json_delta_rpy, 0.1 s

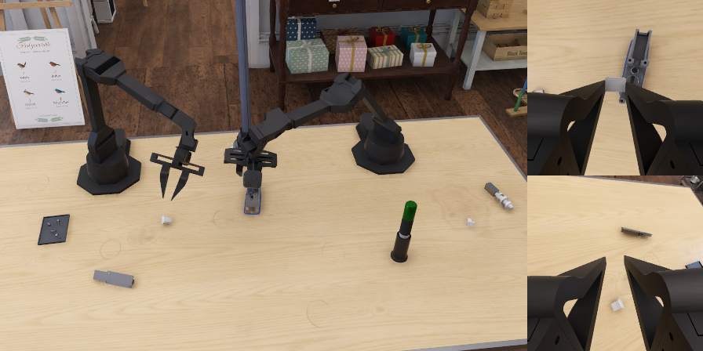R 372 -245 165, 65 -34 -68, -22 -94 27, 21. L 265 -26 129, -32 -17 -93, 3 98 -19, 20. Camera 1480 -94 1152, -76 8 -64, 10 99 0

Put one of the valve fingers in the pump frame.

{"right": {"position": {"x": 9.5, "y": -10.9, "z": -0.4}, "rotation": {"roll": 1.3, "pitch": 1.0, "yaw": -3.0}}, "left": {"position": {"x": -4.0, "y": 4.6, "z": -3.4}, "rotation": {"roll": 2.4, "pitch": -1.6, "yaw": -1.7}, "grip": 0.24}}
